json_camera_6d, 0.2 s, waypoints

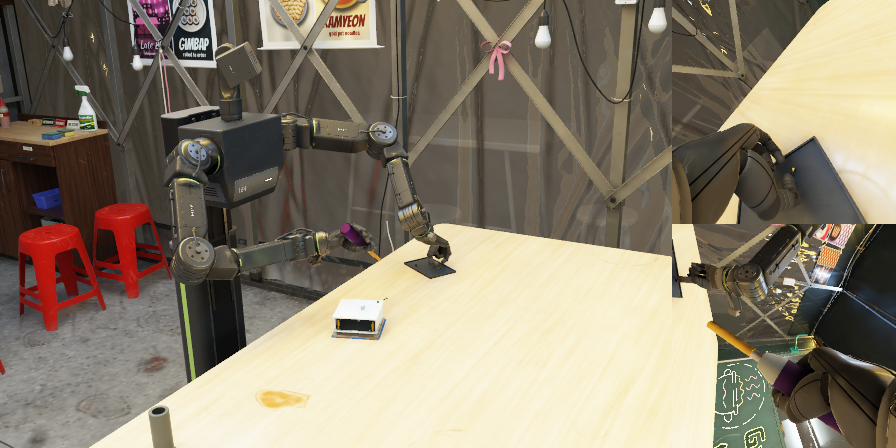R 96 62 1886, 86 43 -28, 50 -82 28, 0, tips 13 37 101, 18 41 104, 5 37 101, -10 40 102, -23 38 90. L 319 127 2207, 4 95 31, -81 22 -54, 7, tips 15 -26 90, 15 -53 91, 5 -37 62, -8 -34 56, -18 -33 50. Base. Camera 837, -5 -95 -31
{"right": {"position": [0.096, 0.062, 1.886], "rotation": [0.108, 0.387, 0.916, 0.505, -0.815, 0.285], "gripper": 0.000, "thumb": [0.013, 0.037, 0.101], "index": [0.018, 0.041, 0.104], "middle": [0.005, 0.037, 0.101], "ring": [-0.010, 0.040, 0.102], "little": [-0.023, 0.038, 0.090]}, "left": {"position": [0.319, 0.127, 2.207], "rotation": [0.584, 0.228, -0.779, -0.811, 0.216, -0.544], "gripper": 0.007, "thumb": [0.015, -0.026, 0.090], "index": [0.015, -0.053, 0.091], "middle": [0.005, -0.037, 0.062], "ring": [-0.008, -0.034, 0.056], "little": [-0.018, -0.033, 0.050]}, "base": [0.000, 0.000, 0.000]}

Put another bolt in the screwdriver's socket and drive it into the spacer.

{"right": {"position": [0.096, 0.062, 1.887], "rotation": [0.105, 0.386, 0.916, 0.507, -0.814, 0.285], "gripper": 0.000, "thumb": [0.017, 0.062, 0.087], "index": [0.015, 0.017, 0.088], "middle": [0.004, 0.035, 0.100], "ring": [-0.010, 0.040, 0.102], "little": [-0.023, 0.037, 0.089]}, "left": {"position": [0.319, 0.137, 2.210], "rotation": [0.584, 0.227, -0.779, -0.810, 0.218, -0.544], "gripper": 0.008, "thumb": [0.015, -0.026, 0.090], "index": [0.015, -0.053, 0.091], "middle": [0.005, -0.037, 0.062], "ring": [-0.009, -0.034, 0.056], "little": [-0.018, -0.033, 0.051]}, "base": [0.000, 0.000, 0.000]}
